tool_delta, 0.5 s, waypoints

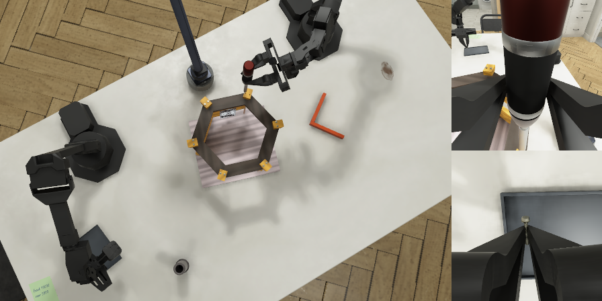R -416 1383 -137, 0 100 0, -66 -1 75, 2. L 65 1065 412, -90 32 -30, -31 0 95, 30. Camera 1414, 0 98 19, 100 0 0

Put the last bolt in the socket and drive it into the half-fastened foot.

R500499487500500500498 L498500499500501500496
